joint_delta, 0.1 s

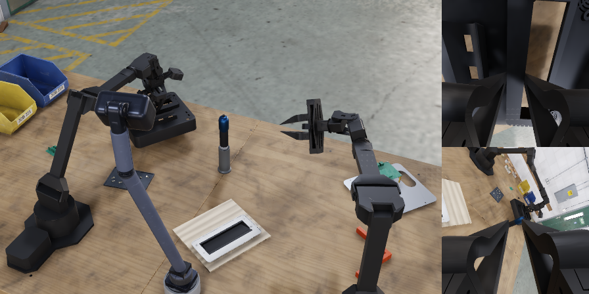R joints 23 3 93 70 66 32, 405 -135 328, 1 94 -34, 49 29 82, 18. L joints 6 37 55 1 88 -32, 586 414 121, 1 -2 -100, 61 79 -1, 22. Camera -810 -521 1282, 70 34 -63, 42 -91 -2

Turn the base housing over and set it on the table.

R504502498500496500500 L500478492526534503495
